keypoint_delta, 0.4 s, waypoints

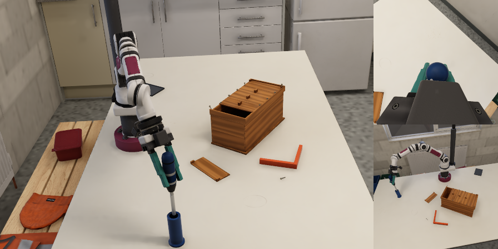R -96 747 1029, 30 87 -40, -80 0 -60, 33. Camera 975, -4 49 87, 100 8 0

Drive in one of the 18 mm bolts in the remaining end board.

R526449544476501485530502524
